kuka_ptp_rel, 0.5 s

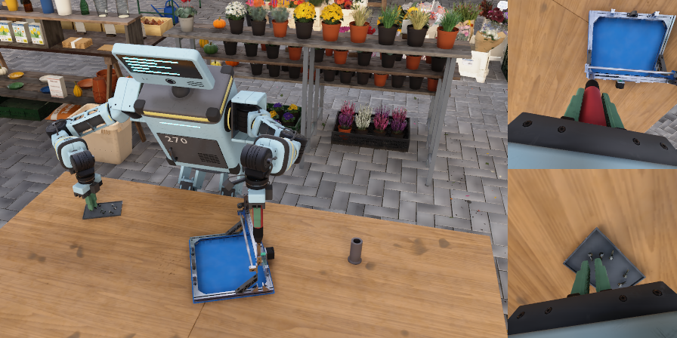R joints 72 65 -52 127 -110 95 153, 394 -310 33, -1 -1 -100, -99 14 1, 11. L joints 127 46 -71 60 81 -110 118, 614 440 278, 5 1 -100, -96 -27 -5, 31. Torso joints 362. Base. Camera 1747 778 1190, -81 -25 -53, -28 96 -2

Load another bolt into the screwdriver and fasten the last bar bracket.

R: PTP_REL {A1 -1.32, A2 -0.22, A3 -0.37, A4 -1.04, A5 -1.00, A6 -1.54, A7 0.51}
L: PTP_REL {A1 0.03, A2 -0.05, A3 -0.01, A4 -0.15, A5 -0.04, A6 0.00, A7 -0.10}
L: GRIP(0.0)
